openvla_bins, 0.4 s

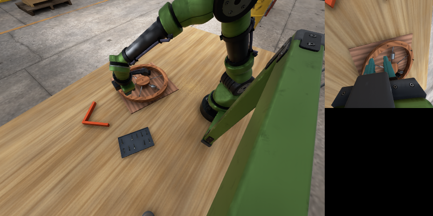R -177 -89 573, -20 22 95, -54 -83 8, 27. Camera 534, 0 -55 -83

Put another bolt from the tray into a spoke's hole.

139 155 110 158 131 77 65
